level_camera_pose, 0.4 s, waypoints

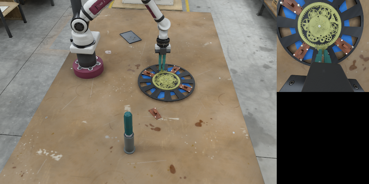R 134 774 1010, 1 98 -18, -100 1 -1, 7. Camera 1563, 0 69 72, 100 0 0
R533694502501598482400501499007

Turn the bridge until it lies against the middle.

R533692502501598482400501499005
